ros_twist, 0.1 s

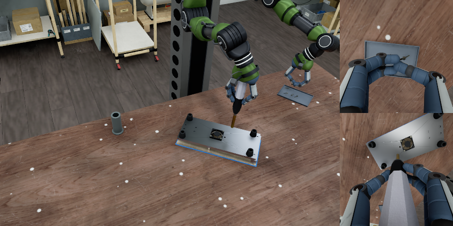R 552 -344 988, 1 -1 -100, -95 -31 -1, 19, tips 0 -17 145, 12 20 146, -12 18 146. L 506 106 824, 14 -24 -96, -95 -32 -6, 0, tips 0 4 128, 12 -3 130, -12 -4 130. Base. Camera 1071 -1044 1683, -59 44 -68, 59 81 2

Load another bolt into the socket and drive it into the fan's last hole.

right_twist: {linear: {x: 0.000, y: 0.185, z: 0.089}, angular: {x: -0.03, y: 0.00, z: 0.57}}
right_gripper: {position: 0.004}
right_thumb: {thumb_x: 0.000, thumb_y: 0.000, thumb_z: 0.000}
right_index: {index_x: 0.000, index_y: 0.000, index_z: 0.000}
right_middle: {middle_x: 0.000, middle_y: 0.000, middle_z: 0.000}
left_twist: {linear: {x: 0.032, y: -0.103, z: 0.070}, angular: {x: -0.89, y: 0.27, z: 0.54}}
left_gripper: {position: 0.000}
left_thumb: {thumb_x: 0.000, thumb_y: 0.000, thumb_z: 0.000}
left_index: {index_x: 0.000, index_y: 0.000, index_z: 0.000}
left_middle: {middle_x: 0.000, middle_y: 0.000, middle_z: 0.000}
cmd_vel: {linear: {x: 0.000, y: 0.000}, angular: {z: 0.00}}
